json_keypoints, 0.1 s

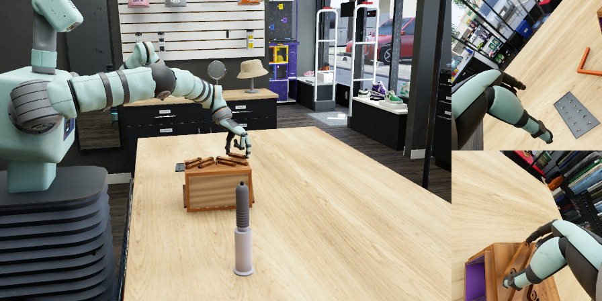R 609 9 156, -4 -3 -100, 65 -76 0, 45, tips 13 -1 104, 13 77 105, 6 37 57. L 438 398 290, 3 -2 -100, -100 8 -3, 55, tips 12 7 104, 12 -86 105, 5 -37 62. Base. Camera 351 -1317 543, 16 95 -27, 98 -17 -3
{"right": {"points": [613.7, 13.2, 275.4, 588.2, 33.8, 155.4, 630.5, -15.5, 155.6], "thumb": [13.1, -0.8, 104.4], "index": [12.9, 76.8, 105.0], "middle": [5.6, 36.6, 57.4]}, "left": {"points": [434.4, 400.0, 410.1, 400.2, 400.7, 289.1, 475.1, 395.0, 291.2], "thumb": [12.3, 6.6, 104.4], "index": [12.4, -85.7, 104.9], "middle": [5.2, -36.5, 61.9]}, "base": [0.0, 0.0, 0.000]}

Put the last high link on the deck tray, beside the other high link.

{"right": {"points": [613.8, 12.8, 270.6, 592.4, 27.4, 150.8, 625.3, -10.7, 150.8], "thumb": [12.8, 5.5, 105.2], "index": [12.7, 70.8, 105.9], "middle": [5.5, 36.6, 57.3]}, "left": {"points": [434.2, 399.9, 410.2, 400.1, 400.6, 289.2, 475.0, 394.9, 291.3], "thumb": [12.3, 6.7, 104.8], "index": [12.5, -85.7, 105.0], "middle": [5.2, -36.5, 62.0]}}
